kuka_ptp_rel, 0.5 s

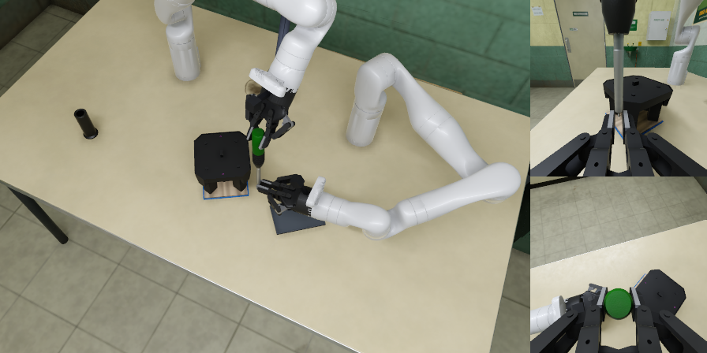R joints 54 41 -31 51 52 95 87, 443 148 1120, 51 -15 -85, -30 -96 0, 31. L joints -63 97 -74 109 10 41 99, 446 170 898, 0 -99 -14, -100 0 0, 10. Camera 1017 433 1987, -47 -22 -85, -43 90 1

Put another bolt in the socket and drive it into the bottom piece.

R: PTP_REL {A1 0.00, A2 -0.07, A3 -0.01, A4 0.06, A5 -0.02, A6 0.02, A7 -0.02}
R: GRIP(0.0)
L: PTP_REL {A1 -1.95, A2 -1.67, A3 0.71, A4 -1.20, A5 -0.38, A6 3.09, A7 -1.14}
